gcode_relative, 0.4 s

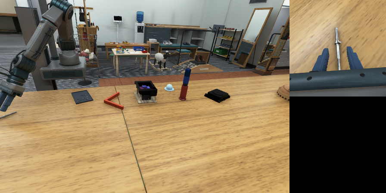R -174 -591 55, -47 -47 -74, -71 71 0, 39. Base. Camera 256 -1336 458, 29 83 -47, 95 -30 6

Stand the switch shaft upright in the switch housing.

G91 G1 X-2.8 Y-5.7 Z-22.4 A0.0 B0.0 C0.0 S23.4
